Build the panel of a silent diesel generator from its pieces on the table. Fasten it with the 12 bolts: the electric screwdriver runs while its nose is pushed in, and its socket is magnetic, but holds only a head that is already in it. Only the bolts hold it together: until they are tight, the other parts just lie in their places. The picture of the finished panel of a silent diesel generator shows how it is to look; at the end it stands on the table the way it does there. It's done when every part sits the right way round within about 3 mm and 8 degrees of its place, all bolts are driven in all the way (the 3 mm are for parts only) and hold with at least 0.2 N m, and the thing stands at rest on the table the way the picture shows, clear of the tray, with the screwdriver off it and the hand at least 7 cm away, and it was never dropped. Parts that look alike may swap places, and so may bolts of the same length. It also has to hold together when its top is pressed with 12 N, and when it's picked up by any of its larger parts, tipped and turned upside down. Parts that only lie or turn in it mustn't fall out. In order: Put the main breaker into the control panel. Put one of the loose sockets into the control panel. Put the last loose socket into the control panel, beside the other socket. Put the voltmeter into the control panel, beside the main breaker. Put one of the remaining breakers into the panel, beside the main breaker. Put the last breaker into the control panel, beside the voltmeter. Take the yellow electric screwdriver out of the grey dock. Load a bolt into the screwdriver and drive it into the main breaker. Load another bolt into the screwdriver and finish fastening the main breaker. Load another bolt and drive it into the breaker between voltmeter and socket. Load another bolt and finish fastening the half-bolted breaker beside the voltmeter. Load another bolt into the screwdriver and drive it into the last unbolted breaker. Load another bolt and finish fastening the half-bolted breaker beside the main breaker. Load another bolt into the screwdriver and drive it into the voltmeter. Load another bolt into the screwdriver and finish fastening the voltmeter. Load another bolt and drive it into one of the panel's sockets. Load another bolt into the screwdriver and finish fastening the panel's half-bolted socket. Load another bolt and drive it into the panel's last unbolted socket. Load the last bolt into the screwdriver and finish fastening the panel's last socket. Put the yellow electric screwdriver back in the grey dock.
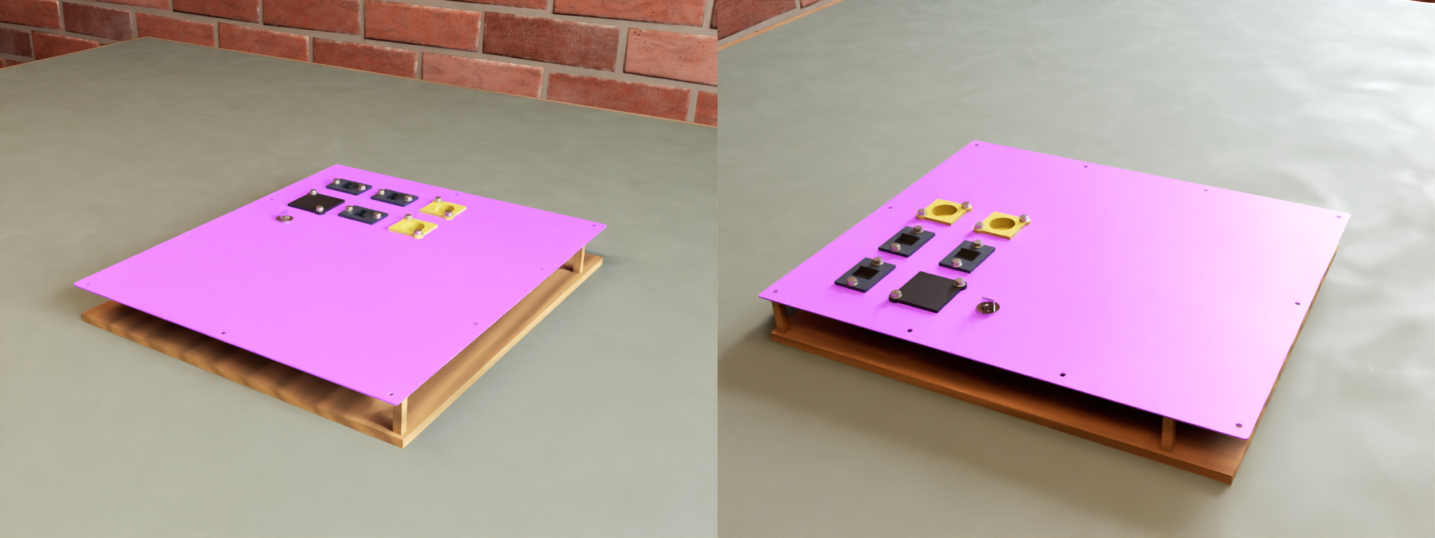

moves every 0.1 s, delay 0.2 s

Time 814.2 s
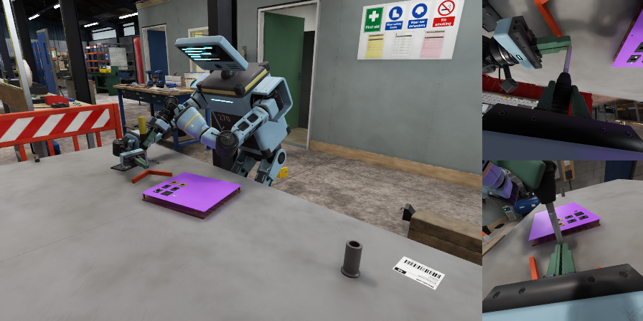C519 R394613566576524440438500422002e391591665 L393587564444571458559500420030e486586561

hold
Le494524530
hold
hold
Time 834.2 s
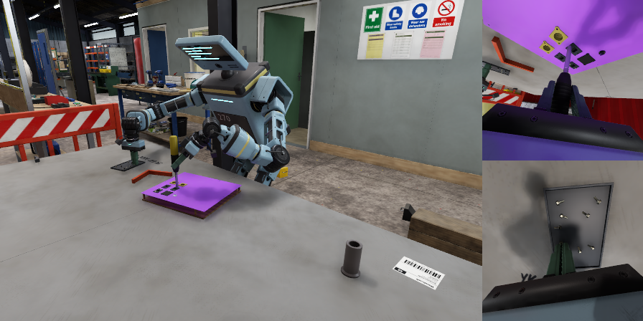C519 R361629618500600500405500530002e371573695 L434598527429571499502500400030e537598547

hold
hold
hold
hold
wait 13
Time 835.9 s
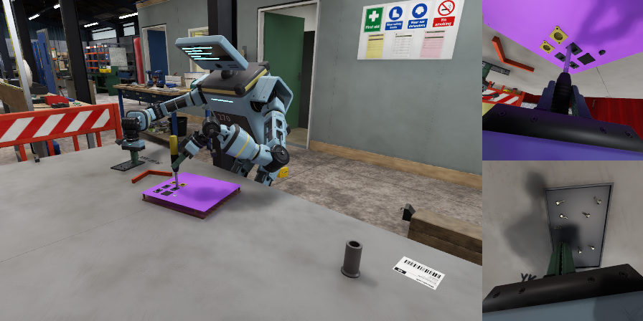C519 R361629618500600500405500530002e371573695 L434598527429571499502500400030e537597547

hold
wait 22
L499500500
R500498500 L499492500
R500494499 L498480500
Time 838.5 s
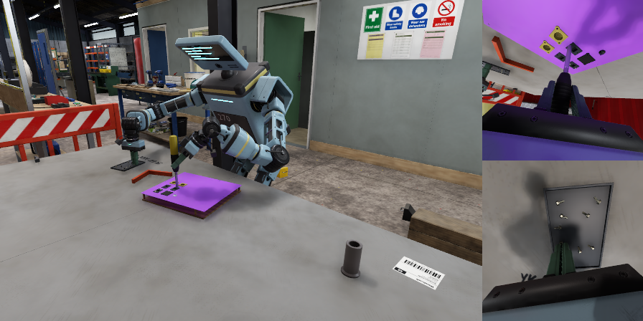C519 R361629618500600500405500530002e371573695 L434598527429571499502500400030e537597547

R500489497498499499500 L496467501
R502486494495497498500 L494466504500499501500
R504485488490493497500 L490466507500497500500
R507486481485489496500 L487468510500495500500
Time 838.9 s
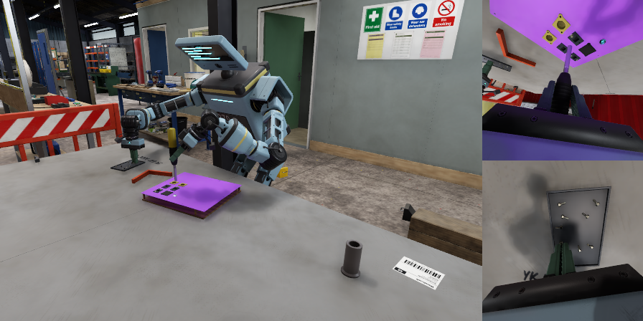C519 R361626617501600498404502529002e371572695 L432589527430571498502500400030e534594544

R510490476480485494500 L483467514500493501500
R514494471476482493500 L480466519500492500500
R515494468474480492500 L476468524500490500500
R515493468473480491500 L473473527500489500500
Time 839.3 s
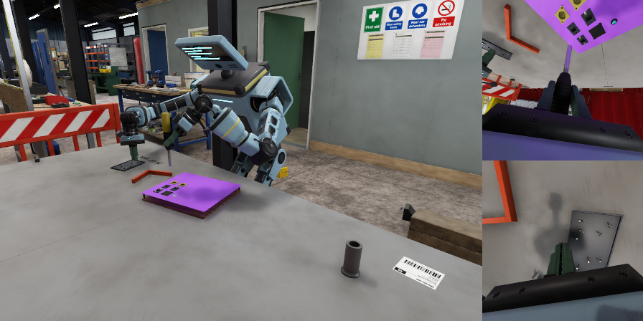C519 R365621608511596474401514508002e371572698 L426575532430571493511500401030e523588542

R516493468472480491500 L471480528500488501500
R516493469472480492500 L470485529500488501500
R516493471473481492500 L469494529500488500500
R516494471473481492500 L468503529500487500500
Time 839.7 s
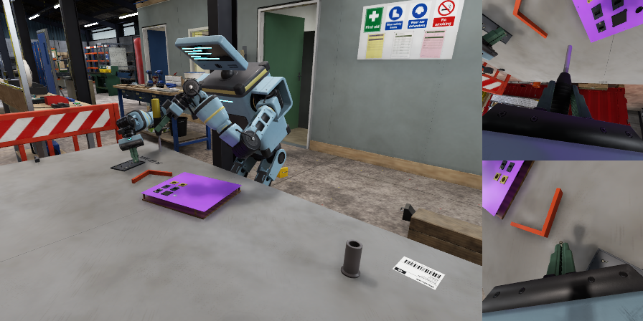C519 R372618594535576446407522470002e374579698 L414564544432571480528500404030e506581544

R517494472474480492500 L470514529499487501500
R517493473474480492500 L474522527499488501500
R517493474477483494500 L479528523500491500500
R518495476481487495500 L482529519500493500500
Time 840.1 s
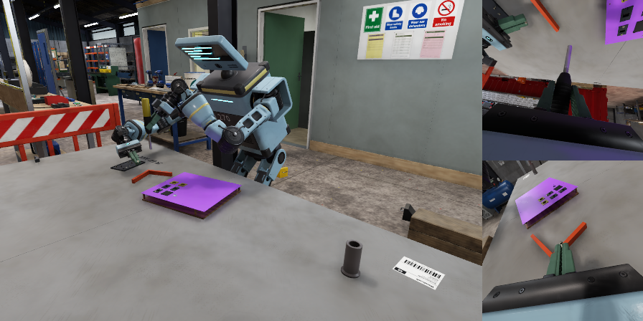C519 R379615582562545435424514437002e380588688 L400567557437571467546500411030e490579552

R519497479488491497500 L488525513500495501500
R519499481493495498500 L493520509500497500500
R518499483 L497513505500498500500
R515502487 L499507502
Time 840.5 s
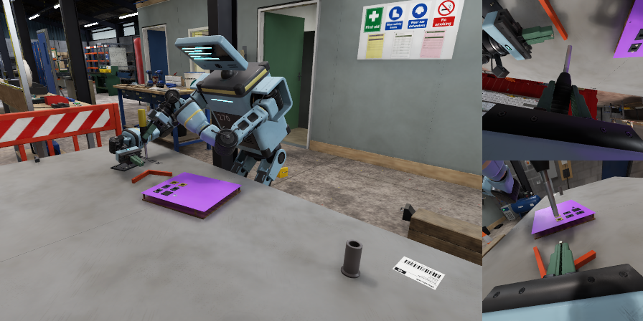C519 R387613571576524439437501422002e387590670 L393579564441571461555500417030e484584561

R512502491
R509501494
R505500497
hold
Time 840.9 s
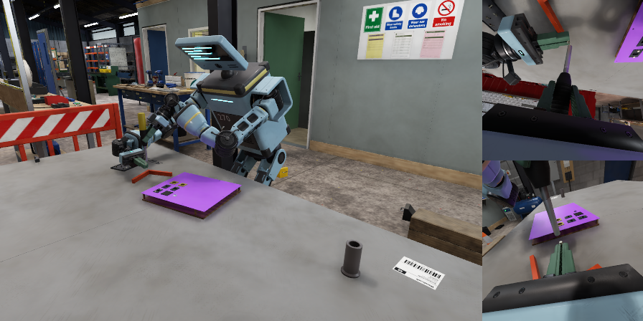C519 R392613566576523439438500422002e390590665 L392582565442571460556500417030e484586562

hold
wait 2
Le501497497
Le503488488
Le505478479
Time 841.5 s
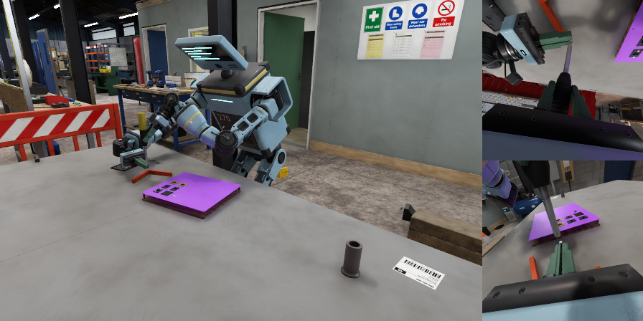C519 R394613566576523439438500422002e391591665 L392582565442571460556500417030e484585562

Le505472477
R500500500 Le505469479
Le505468481
Le504467483
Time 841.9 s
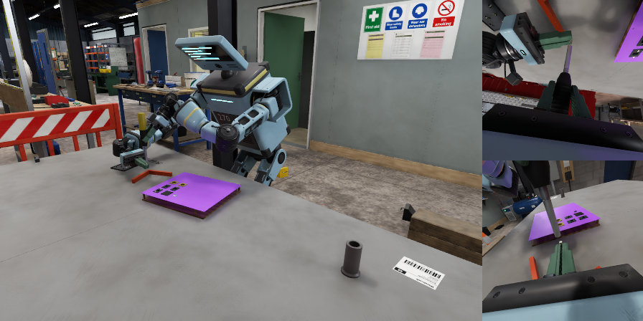C519 R394613566576523439438500422002e391591665 L392582565442571460557500418030e486577555

Le504466486
Le503465489
Le503464491
Le502464493
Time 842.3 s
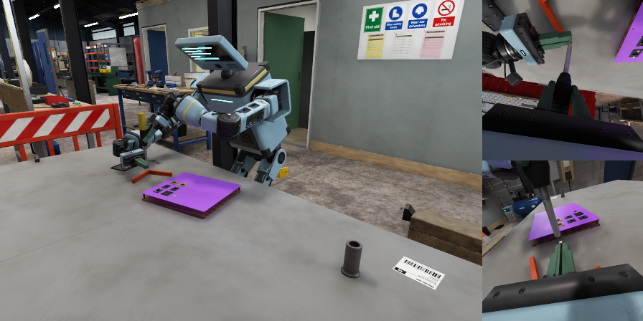C519 R394613566576523439438500422002e391591665 L392582565442571460557500418030e488563547

Le502462496
Le501472499
hold
hold
